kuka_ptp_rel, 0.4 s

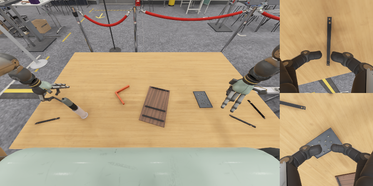R joints 130 77 -137 93 -81 8 -46, 445 -549 131, 0 0 -100, -86 50 0, 16, tips 0 -18 129, 23 103 129, 0 16 131, -23 101 131. L joints 98 69 -118 66 -70 13 59, 500 618 53, 4 -3 -100, -87 49 -5, 16, tips 0 18 129, 23 -103 129, 0 -16 131, -23 -103 129. Torso joints 677. Base. Head 0 55. Camera 126 0 632, 57 0 -82, 0 -100 0

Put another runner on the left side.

R: GRIP(16.3)
L: PTP_REL {A1 -4.16, A2 -0.99, A3 0.41, A4 -2.35, A5 3.34, A6 0.95, A7 2.78}
L: GRIP(16.5)
